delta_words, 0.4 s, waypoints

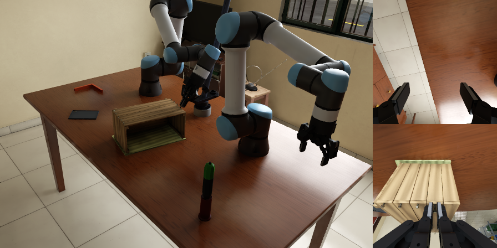R 20 691 1439, -45 86 -24, 50 2 -87, 7. L 457 616 909, 0 100 1, -50 -1 87, 84. Camera 1638, 2 49 87, 100 -4 0

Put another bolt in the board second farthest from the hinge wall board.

R down 5 away 1 open 1 L right 0 tipaway 0
